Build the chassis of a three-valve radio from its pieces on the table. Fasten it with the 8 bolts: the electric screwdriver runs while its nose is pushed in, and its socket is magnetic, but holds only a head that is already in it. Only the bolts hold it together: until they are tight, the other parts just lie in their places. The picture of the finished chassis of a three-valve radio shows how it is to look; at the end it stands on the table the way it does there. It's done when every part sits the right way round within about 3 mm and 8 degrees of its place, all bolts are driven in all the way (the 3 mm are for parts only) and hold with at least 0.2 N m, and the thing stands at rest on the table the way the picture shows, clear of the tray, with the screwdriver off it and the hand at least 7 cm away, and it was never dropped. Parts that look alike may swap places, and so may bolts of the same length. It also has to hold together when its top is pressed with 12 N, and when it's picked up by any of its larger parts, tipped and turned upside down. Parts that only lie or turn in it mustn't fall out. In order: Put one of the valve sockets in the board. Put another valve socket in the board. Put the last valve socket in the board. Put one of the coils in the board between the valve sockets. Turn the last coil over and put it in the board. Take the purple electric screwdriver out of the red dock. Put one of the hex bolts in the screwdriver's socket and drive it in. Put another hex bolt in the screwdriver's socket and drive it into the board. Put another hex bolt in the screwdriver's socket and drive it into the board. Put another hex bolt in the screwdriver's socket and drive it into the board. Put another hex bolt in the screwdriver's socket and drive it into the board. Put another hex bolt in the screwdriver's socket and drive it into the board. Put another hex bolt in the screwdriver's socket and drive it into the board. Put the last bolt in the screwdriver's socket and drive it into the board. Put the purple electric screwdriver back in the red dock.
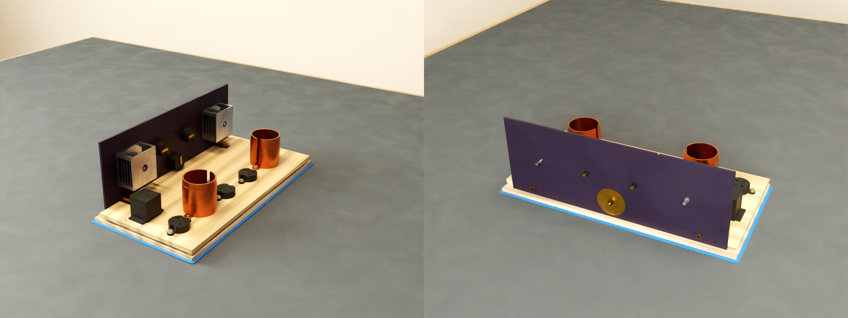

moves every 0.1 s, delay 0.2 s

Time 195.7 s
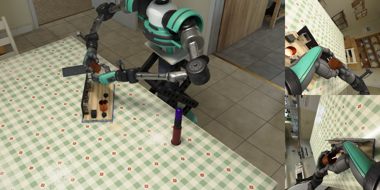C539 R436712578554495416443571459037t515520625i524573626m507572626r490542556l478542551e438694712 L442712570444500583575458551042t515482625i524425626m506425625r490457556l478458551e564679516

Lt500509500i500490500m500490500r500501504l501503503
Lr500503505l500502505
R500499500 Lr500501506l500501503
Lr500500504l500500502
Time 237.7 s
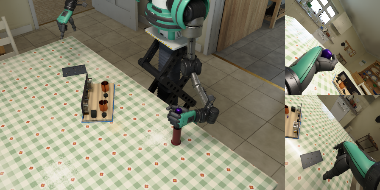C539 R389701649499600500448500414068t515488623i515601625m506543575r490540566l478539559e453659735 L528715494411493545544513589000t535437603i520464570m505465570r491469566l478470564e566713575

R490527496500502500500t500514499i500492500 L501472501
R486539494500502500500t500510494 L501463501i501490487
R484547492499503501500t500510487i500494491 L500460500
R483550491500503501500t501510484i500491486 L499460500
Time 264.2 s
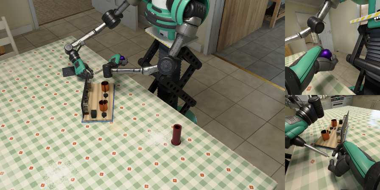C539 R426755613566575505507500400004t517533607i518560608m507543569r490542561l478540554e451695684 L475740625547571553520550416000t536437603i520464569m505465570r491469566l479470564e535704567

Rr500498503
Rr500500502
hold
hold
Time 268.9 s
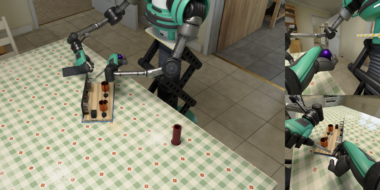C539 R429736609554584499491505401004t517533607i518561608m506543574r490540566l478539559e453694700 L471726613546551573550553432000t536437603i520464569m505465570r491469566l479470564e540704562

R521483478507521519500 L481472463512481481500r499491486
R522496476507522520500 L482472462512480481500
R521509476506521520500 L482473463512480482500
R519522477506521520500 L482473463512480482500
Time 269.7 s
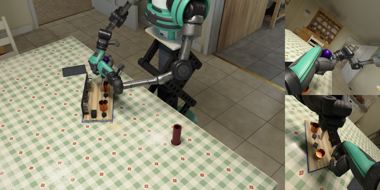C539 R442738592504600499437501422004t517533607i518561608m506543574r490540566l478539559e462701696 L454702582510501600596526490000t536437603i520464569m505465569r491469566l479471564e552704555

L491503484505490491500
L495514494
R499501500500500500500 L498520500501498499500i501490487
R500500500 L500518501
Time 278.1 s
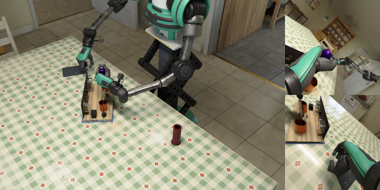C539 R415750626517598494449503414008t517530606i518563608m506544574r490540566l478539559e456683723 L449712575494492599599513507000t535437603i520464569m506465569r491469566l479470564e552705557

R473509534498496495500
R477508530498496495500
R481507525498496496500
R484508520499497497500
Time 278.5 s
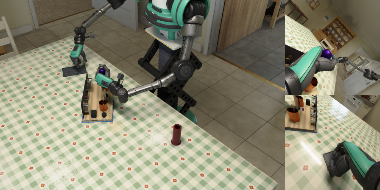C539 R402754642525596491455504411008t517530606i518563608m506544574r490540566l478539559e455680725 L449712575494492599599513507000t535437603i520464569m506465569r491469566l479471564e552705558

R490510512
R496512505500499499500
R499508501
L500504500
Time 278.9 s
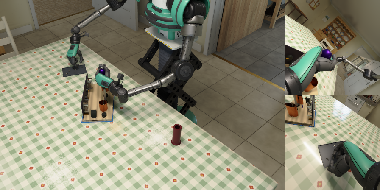C539 R399758647528596491457504410008t517530606i518563608m506544574r490540566l478539559e455682722 L449712575494492599599513507000t535437603i520464569m506465569r491469566l479471564e552705558

hold
hold
hold
hold
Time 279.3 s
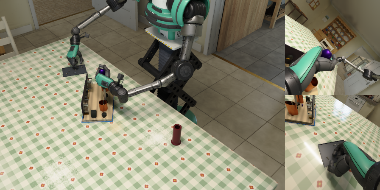C539 R399758647528596491457504410008t517530606i518563608m506544574r490540566l478539559e455683722 L449712575494492599599513507000t535437603i520464569m506465569r491469566l479471564e552705558

hold
L500504500
Ll500490483
hold
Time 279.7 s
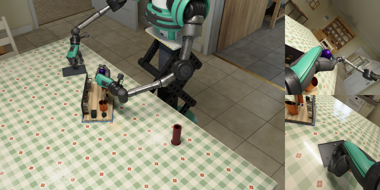C539 R399758647528596491457504410008t517530606i518563608m506544574r490540566l478539559e455683722 L449713575494492599599513507000t535437603i520464569m506465569r491469566l479471564e552705558

hold
hold
hold
hold
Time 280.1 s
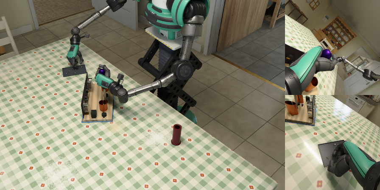C539 R399758647528596491457504410008t517530606i518563608m506544574r490540566l478539559e455683722 L449713575494492599599513507000t535437603i520464569m506465569r491469566l479470564e552705558

hold
hold
hold
Lr499491486l499491483
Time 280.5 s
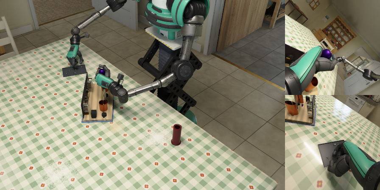C539 R399758647528596491457504410008t517530606i518563608m506544574r490540566l478539559e455683722 L449713575494492599599513508000t535437603i520463570m505464570r491469566l479470564e552705558

hold
hold
L501500499500500500500
L501497499
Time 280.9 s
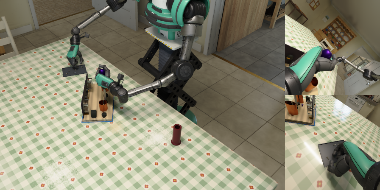C539 R399758647528596491457504410008t517530606i518563608m506544574r490540566l478539559e455683722 L449713575494492599599513507000t535437603i520463569m506465570r491469566l479471564e552705558

L500498499500500500500
hold
hold
hold
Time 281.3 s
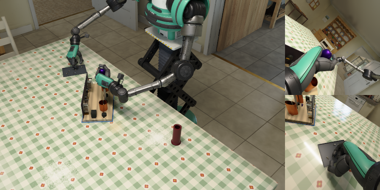C539 R398758647528596491457504410008t517530606i518563608m506544574r490540566l478539559e455683722 L449712575494492599599513507000t535437603i520463569m505465570r491469566l479471564e552705558

hold
hold
hold
hold
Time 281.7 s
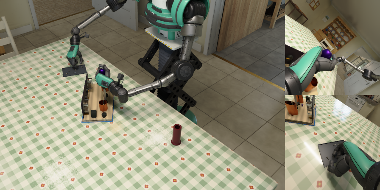C539 R398758647528596491457504410008t517530606i518563608m506544574r490540566l478539559e455683722 L449712575494491599599513507000t535437603i520463569m505465570r491469566l479471564e552705558

hold
hold
hold
Ll500490483
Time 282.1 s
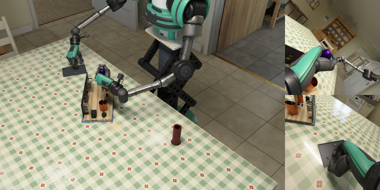C539 R398758647528596491457504410008t517530606i518563608m506544574r490540566l478539559e455683722 L449712575494491599599513507000t535437603i520463569m505465570r491469566l479471564e552705558

hold
hold
Lr499491485
Lm500493487
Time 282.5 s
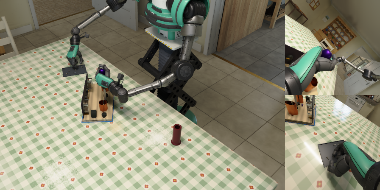C539 R398758647528596491457504410008t517530606i518563608m506544574r490540566l478539559e455683722 L449712575494491599599513507000t535437603i520463569m505465570r491469566l479470564e552705558

hold
hold
hold
hold
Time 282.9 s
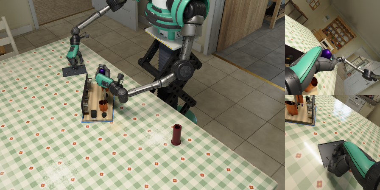C539 R398758647528596491457504410008t517530606i518563608m506544574r490540566l478539559e455683722 L449712575494491599599513507000t535437603i520463569m506465569r491469566l479470564e552705558

R501500500t500502500i500498500 Li502490487
R504501498t500502499i500498499
R507503497500499500500t501507497i501494497m500500498r500500498l501500499
R507505497t501512495i502489495m500500497r500500497l501500497 Ll499491484
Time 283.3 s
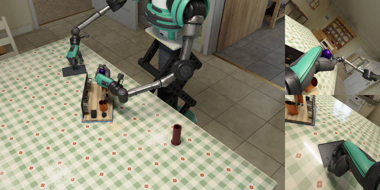C539 R399758646528596491457504410006t517532606i518562608m506543574r490540566l478539559e455683722 L449712575494491599599513507000t536437603i520464569m506465569r491469566l479470564e552705558

R505505497t502514493i503487493m500500497 Lm499492488
Rt501511495i502491496m500500497r500500497l501500497
Rt499493504i498507505m500500502r500500502l500500502
Ri498507505m500500503r500500502
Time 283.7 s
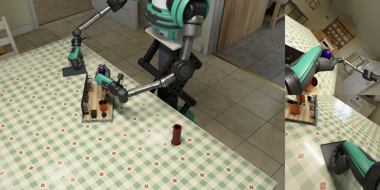C539 R401760645528596491458504409000t518542603i521553603m506543570r490540562l479539556e456684722 L449712575494491599599513507000t536437603i520464569m505465569r491469566l479471564e552705558

Rr499501503
Ri499503501r500500502
R500501500m500500501l500500501 Li501490487
R500503500t500499500
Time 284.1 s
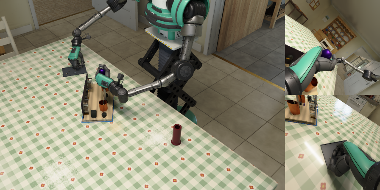C539 R401760645528596491458504409002t517535606i519560608m506543574r490541565l479539559e456684722 L449712575494491599599513507000t536437603i520464569m505465569r491469566l479471564e552705558

R501504500
R501504501 Lm500492488
R500504501
R500499500
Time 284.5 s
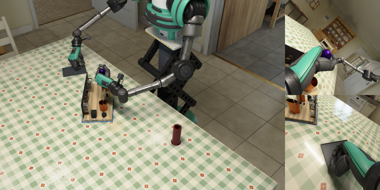C539 R401761645528596491458504409003t517534606i518560607m506543574r490540566l479539560e456684721 L449712575494491599599513507000t536437603i520464569m505465569r491469566l479471564e552705558

Ll500490483
hold
hold
hold
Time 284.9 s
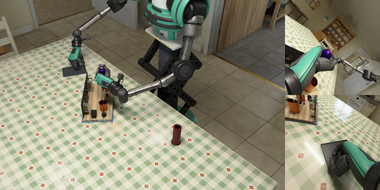C539 R401761645528596491458504409003t517534606i518561608m506543574r490540566l479539560e456684721 L449712575494491599599513507000t536437603i520463569m505465569r491469566l479470564e552705558

hold
Rt500501500i500498500
R500500500t500505500i500495500
hold
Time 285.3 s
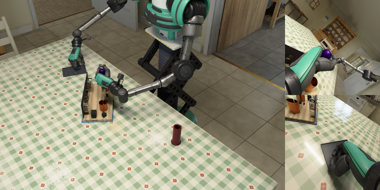C539 R401761645528596491458504409002t517534606i518560608m506543574r490540566l479539560e456684721 L449712575494491599599513507000t536437603i520464569m505465569r491469566l479470564e552705558

Rt500503500i500495500
Rt500501500i500495500
Rt500501500i501495499
hold
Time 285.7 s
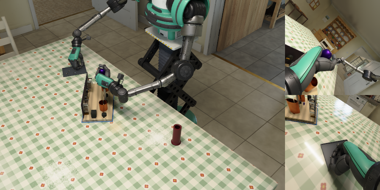C539 R401761645528596491458504409000t517538606i519555608m506543574r490540566l479539560e456684721 L449712575494491599599513507000t536437603i520464569m505465569r491469566l479470564e552705558

Rt500503500
Rt500500499
R500501500t500502499i500498499m500500498r500500498l500500498
Rm500500497r500500497
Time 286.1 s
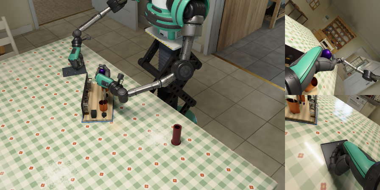C539 R401761645528596491458504409000t517539607i519552608m506543574r490540566l479539560e456684721 L449712575494491599599513507000t536437603i520464569m505465569r491469566l479470564e552705558

Ri500498499m500500497l501500497 Ll499491484
Rt501502499m500500497r500500497
Rm500500497l500501498
Rr499501498
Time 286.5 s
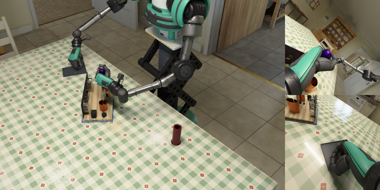C539 R401762645528596491458504409000t517539606i519552608m506543570r491540562l479539556e456684721 L449712575494491599599513507000t536437603i520464569m505465569r491469566l478471564e552705558

Rt500502499l500501499
hold
hold
hold
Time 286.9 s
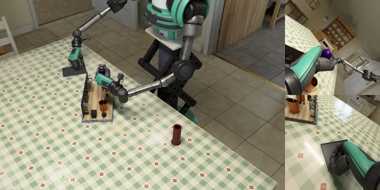C539 R401762645528596491458504409000t518539606i519552608m506543569r490541561l479540555e456684721 L449712575494491599599513507000t536437603i520464569m505465569r491469566l478471564e552705558

Re510513496 Lm500492489
Ll500490484
R501500501
hold
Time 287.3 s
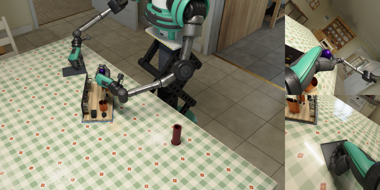C539 R401762645528596491458504409000t518539606i519552608m506543569r490541561l479540555e458688720 L449712575494491599599513507000t536437603i520463569m506465569r491469566l479471564e552705558

hold
R500500500
hold
hold
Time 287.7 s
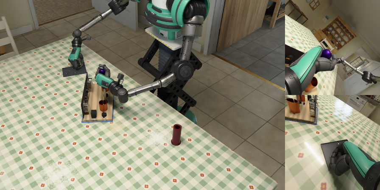C539 R401762645528596491458504409000t518539606i519552608m506543569r490541561l479540555e458688720 L449712575494491599599513507000t536437603i520463569m506465570r491469566l479470564e552705558

Lr498491485
Lm500492488
hold
Li501490487
